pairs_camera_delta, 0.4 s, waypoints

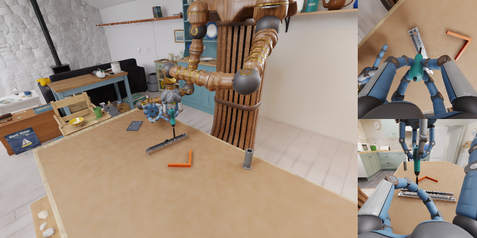R -131 -22 1242, 63 34 -70, -49 87 -3, 4, tips 0 -12 163, 146 0 158, 0 12 163, -146 0 158. L -42 -33 1105, 4 82 57, 82 30 -48, 29, tips 0 24 177, 25 0 179, 2 -25 179, -24 -1 175. Base. Camera 737, -7 -87 -49

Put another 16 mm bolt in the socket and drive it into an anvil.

R: rotation rx=-0.6 ry=-0.3 rz=+0.4 grip=-1 thumb thumb_x=+0 thumb_y=+0 thumb_z=+0 index index_x=+0 index_y=+0 index_z=+0 middle middle_x=+0 middle_y=+0 middle_z=+0 ring ring_x=+0 ring_y=+0 ring_z=+0 | L: position x=+1 y=+3 z=+1 rotation rx=+0.0 ry=+0.5 rz=+0.2 grip=-16 thumb thumb_x=+4 thumb_y=-31 thumb_z=-21 index index_x=-45 index_y=+0 index_z=-34 middle middle_x=+1 middle_y=+43 middle_z=-30 ring ring_x=+35 ring_y=+2 ring_z=-23 | base forward=+0 left=+0 turn_left=+0.0
